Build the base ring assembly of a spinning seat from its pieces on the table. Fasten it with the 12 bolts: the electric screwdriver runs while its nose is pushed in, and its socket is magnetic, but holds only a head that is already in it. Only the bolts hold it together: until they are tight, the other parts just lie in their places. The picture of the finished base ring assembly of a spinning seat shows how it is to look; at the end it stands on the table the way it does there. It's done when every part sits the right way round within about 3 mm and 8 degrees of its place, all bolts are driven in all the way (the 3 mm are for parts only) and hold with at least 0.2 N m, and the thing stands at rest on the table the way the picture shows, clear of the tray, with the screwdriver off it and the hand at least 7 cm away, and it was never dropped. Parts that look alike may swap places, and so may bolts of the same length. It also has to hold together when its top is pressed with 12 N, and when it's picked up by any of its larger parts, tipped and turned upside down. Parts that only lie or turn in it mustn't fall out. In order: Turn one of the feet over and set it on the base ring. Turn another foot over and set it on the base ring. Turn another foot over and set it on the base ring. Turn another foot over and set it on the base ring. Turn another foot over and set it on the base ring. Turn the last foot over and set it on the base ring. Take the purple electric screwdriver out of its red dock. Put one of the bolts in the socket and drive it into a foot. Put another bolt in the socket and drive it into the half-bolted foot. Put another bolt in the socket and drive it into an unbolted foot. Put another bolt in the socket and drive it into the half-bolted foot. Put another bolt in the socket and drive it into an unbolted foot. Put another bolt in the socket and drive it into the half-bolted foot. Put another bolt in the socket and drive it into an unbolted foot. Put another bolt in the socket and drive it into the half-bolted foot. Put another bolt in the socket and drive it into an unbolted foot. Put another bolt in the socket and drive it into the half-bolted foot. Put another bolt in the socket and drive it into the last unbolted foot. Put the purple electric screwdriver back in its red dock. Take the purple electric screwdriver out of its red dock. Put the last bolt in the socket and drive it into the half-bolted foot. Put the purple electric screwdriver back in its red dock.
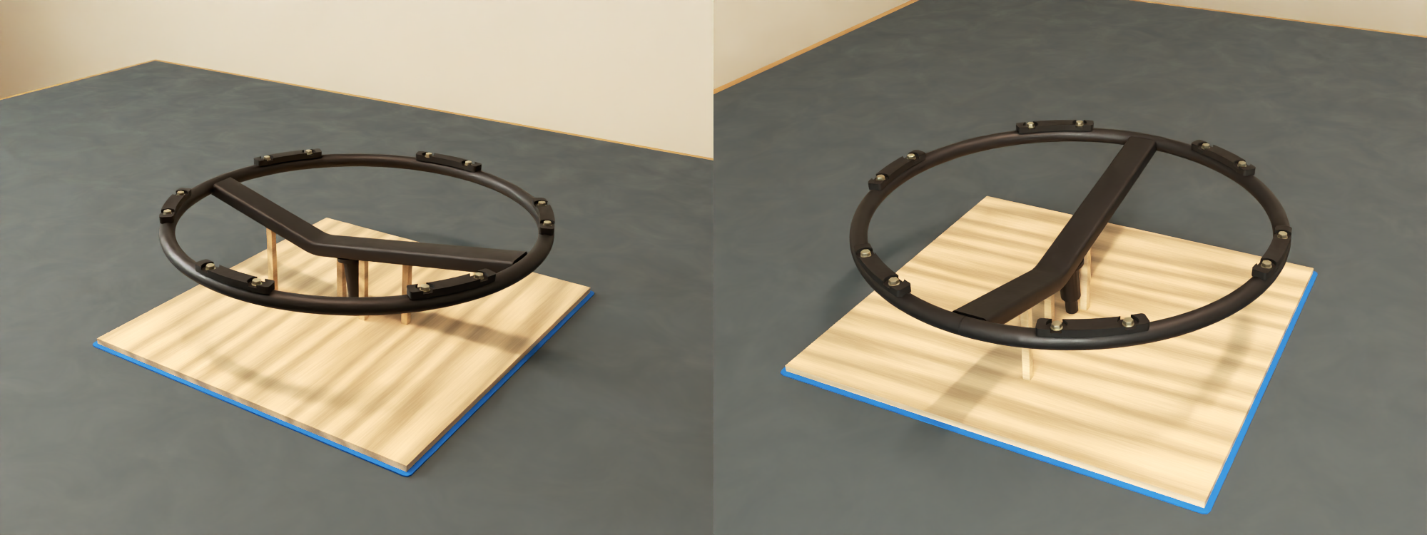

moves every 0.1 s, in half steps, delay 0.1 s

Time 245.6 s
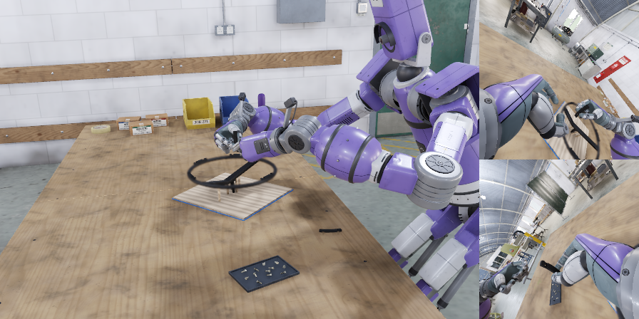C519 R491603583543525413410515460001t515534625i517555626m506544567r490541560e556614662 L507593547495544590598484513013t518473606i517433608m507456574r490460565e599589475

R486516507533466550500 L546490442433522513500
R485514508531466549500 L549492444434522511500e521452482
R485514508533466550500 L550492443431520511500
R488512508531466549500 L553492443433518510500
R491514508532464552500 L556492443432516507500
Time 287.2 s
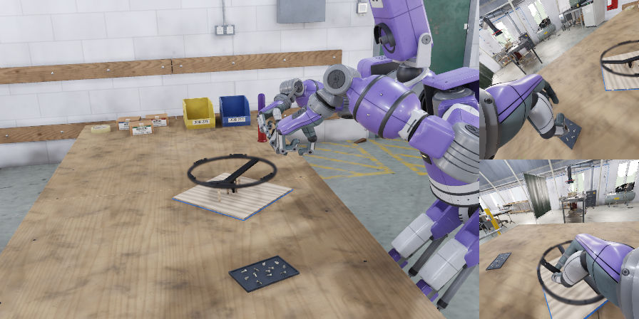C519 R522612639507581442403492477001t515534624i516555626m506544567r490541560e602601709 L531592518499600506599501489013t517473606i518433608m506456574r490460566e609574469

R494524524566484516500 L509502489
R491526519565484514500e464404516 L501502496496502499500
R490528515559486512500e459460498 Le503494500
R491530511553488509500 L500498500500500500500
R492538503539490507500t501505499
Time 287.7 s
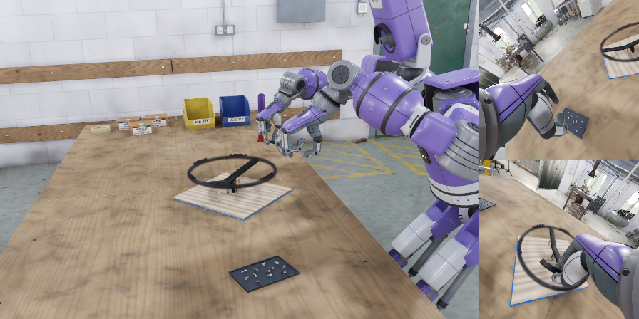C519 R520620646500600493408498462001t515534624i516555626m506544567r490541560e594588711 L532592516500600500599500488013t517473606i518433608m506456574r490460566e609573469

R496550502524494506500
R499550502
R500538503504500501500
R502520501
R502508501
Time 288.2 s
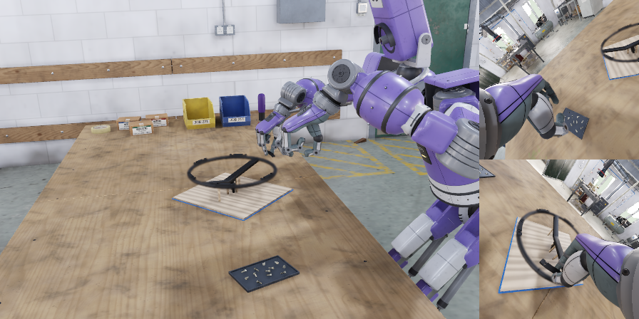C519 R519630647498600505409500459001t515534624i516555626m506544567r490541560e593592709 L532592516500600500599500488013t517473606i518433608m506456574r490460566e609573469

hold
R500500500
hold
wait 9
R500506500498500499500
R502514501
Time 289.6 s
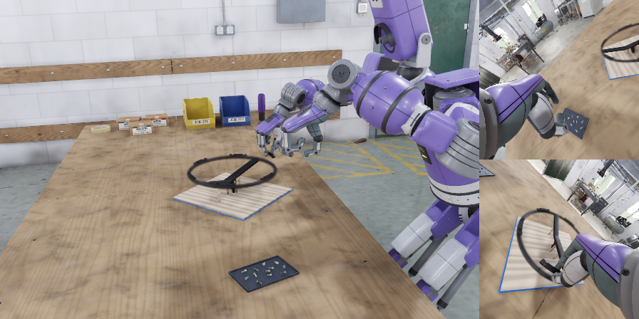C519 R519630647498600504409500459001t515534624i516555626m506544567r490541560e593592710 L532592516500600500599500488013t517473606i518433608m506456574r490460566e609573469

R502520501496500499500
R500522503494500500500
R499520502496500499500
R497516500497500500500
hold
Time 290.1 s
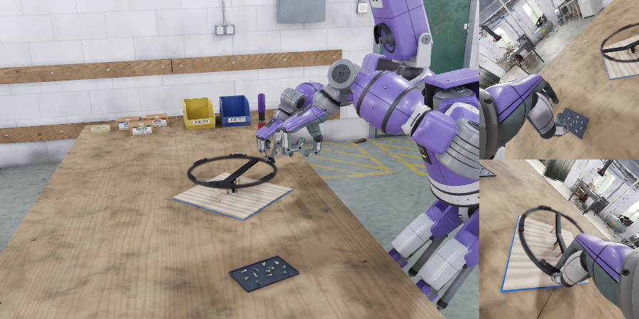C519 R519635647499600501409499459001t515534624i516555626m506544567r490541560e594593710 L532592516500600500599500488013t517473606i518433608m506456574r490460566e609573469

R500504500
hold
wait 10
R500502500
R500504500
R502504501
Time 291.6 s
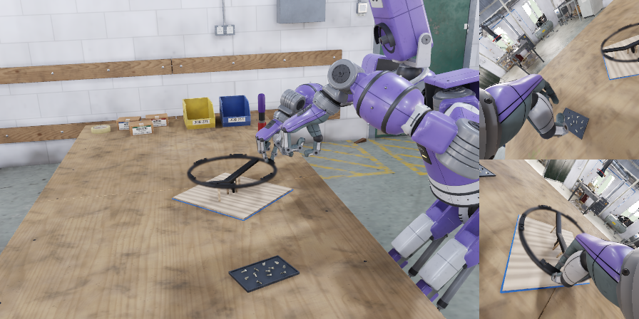C519 R519636647499600500409499459001t515534624i516555626m506544567r490541560e595593710 L532592516500600500599500488013t517473606i518433608m506456574r490460566e609573469

R502504501
R500504500
R500504500
Rt502506498
hold
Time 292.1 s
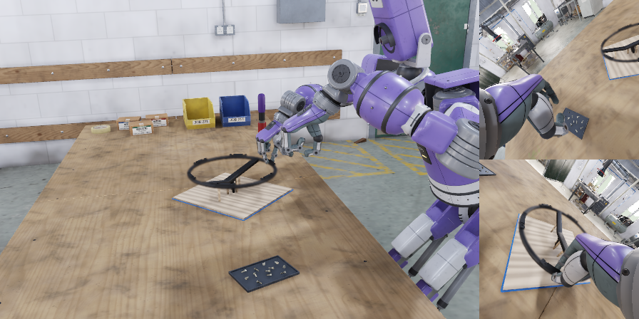C519 R519637647499600500409499459001t515534624i516555626m506544567r490541560e595593710 L532592516500600500599500488013t517473606i518433608m506456574r490460566e609573469

hold
Rt501506499
hold
R500502500
R500504500
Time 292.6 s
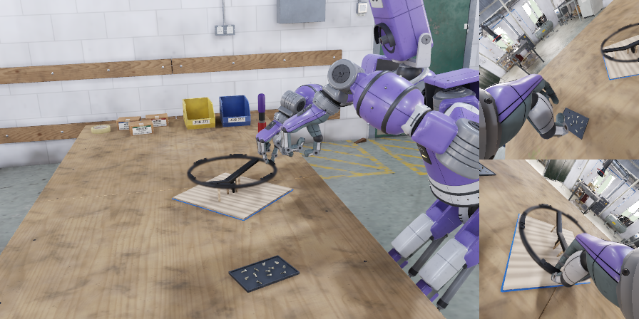C519 R519637647499600500409499459001t516534625i516555626m506544567r490541560e595593710 L532592516500600500599500488013t517473606i518433608m506456574r490460566e609573469

R500506500
hold
hold
R500504500
hold
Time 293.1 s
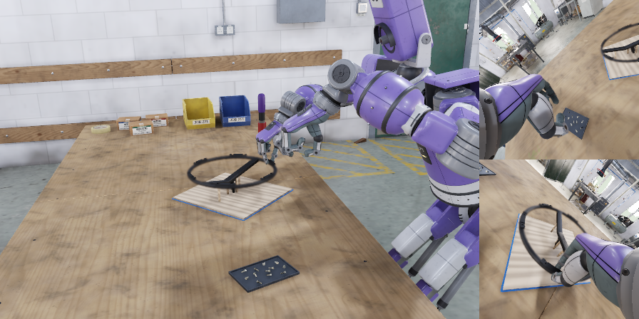C519 R519637647499600500409499459001t516534625i516555626m506544567r490541560e595593710 L532592516500600500599500488013t517473606i518433608m506456574r490460566e609573469

hold
Rt500506498
hold
Rt500503499i500497499
Rt501500500i500499500
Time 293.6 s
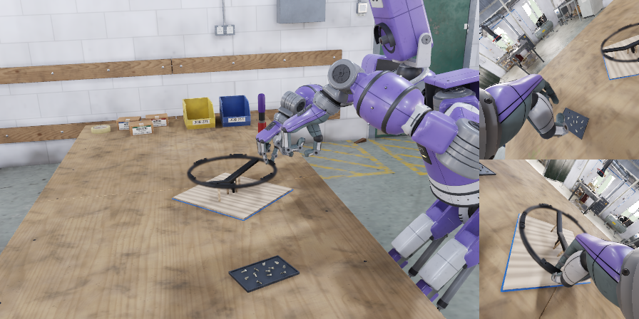C519 R519637647499600500409499459001t515534624i516555626m506544567r490541560e595593710 L532592516500600500599500488013t517473606i518433608m506456574r490460566e609573469

Rt500499500i500501500
Rt500498500i500502500
Rt500497500i500503500
Rt500497500i499504500
Rt500494500i499509500m500500502r500499502
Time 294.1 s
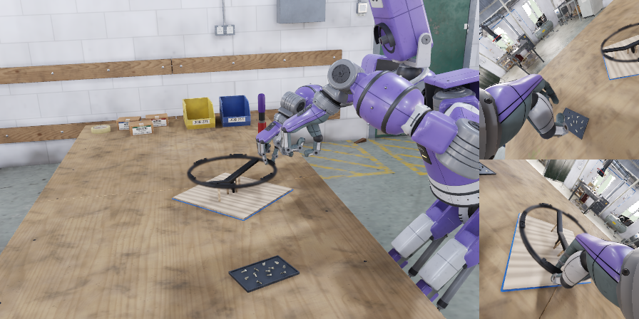C519 R519638647499600500409499459005t515531624i516558626m506544567r490541560e595593710 L532592516500600500599500488013t517473606i518433608m506456574r490460566e609573469

Rt500497500m500499503r500499504
Rt500499500m500499504r500499505
Rm500499503
Rm500500502r500500502
Rm500500502r500500501
Rr500500501
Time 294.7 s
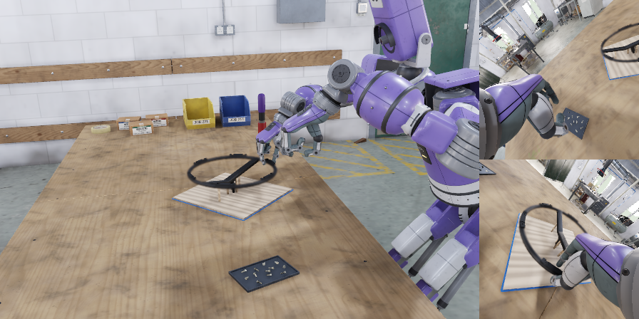C519 R519638647499600500409499459011t515528624i515566626m507543574r490540566e595593710 L532592516500600500599500488013t517473606i518433608m506456574r490460566e609573469

Rm500501502
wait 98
R500494500
R501482498
R501468498
R500456497
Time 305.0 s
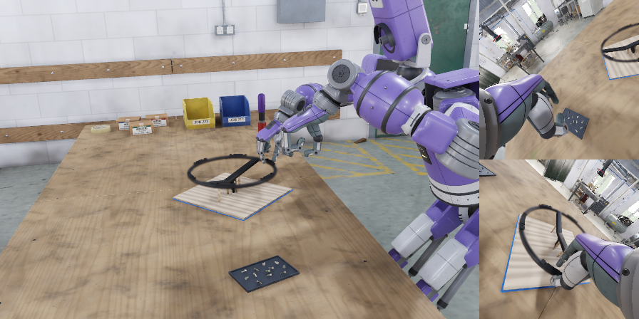C519 R519634647499600500409499459012t515528624i515566626m507544574r490540566e595592710 L532592516500600500599500488013t517473606i518433608m506456574r490460566e609573469

R497444492
R490434478498498499500
R487424467
R485414460500498497500
R485408460501498498500
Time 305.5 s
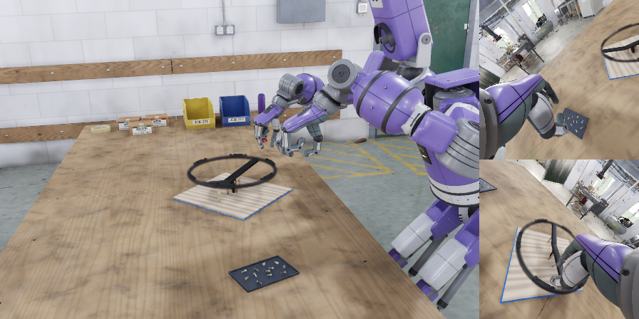C519 R517619642499600500409499459012t515528624i515566626m507544574r490540566e588594707 L532592516500600500599500488013t517473606i518433608m506456574r490460566e609573469

R485404460
R486410464500498500500
R489418467
R493438475501498498500
R496456480
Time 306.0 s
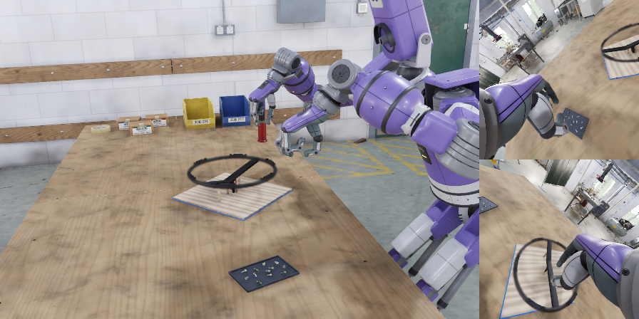C519 R514595632500600500410500457012t515528624i515566626m507544574r490540566e566592693 L532592516500600500599500488013t517473606i518433608m506456574r490460566e609573469

R496478489
hold
hold
hold
R500500500
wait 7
Rt501501500i500500499
Rt518508499i501505499m499501505r500500501
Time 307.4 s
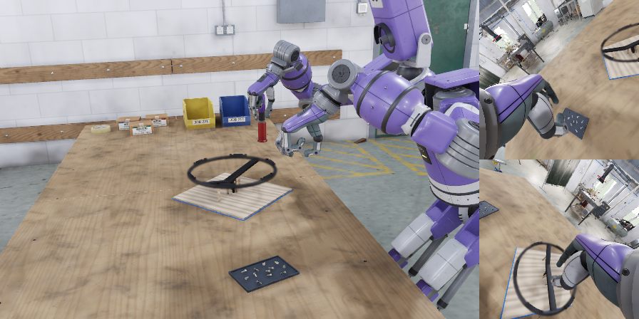C519 R514592631500600501410501457012t515528624i515566626m507544574r490540566e563591691 L532592516500600500599500488013t517473606i518433608m506456574r490460566e609573469

Rt540525490i503507492m499506514r499503511
Rt548542475i505510485m498519526r498511524
Rt532553461i504511484m498534529r497528533
Rt509545465i504509488m499532521r498529525
Rt499525479i503505494r499523513
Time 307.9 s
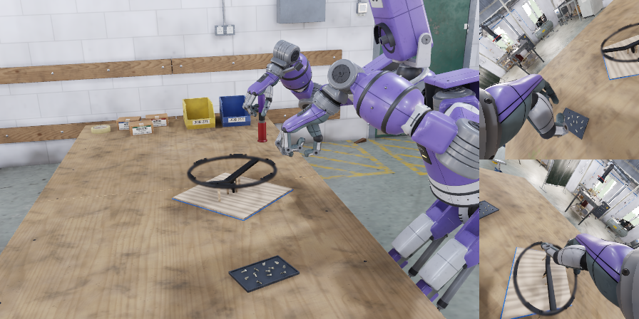C519 R514592631500600501410501457000t569584589i521578607m504574608r487564600e563591691 L532592516500600500599500488013t517473606i518433608m506456574r490460566e609573469

Rt496510492m501510503r500513506
Rt497504497r500508503
Rt498502499
B500498500
B500495500
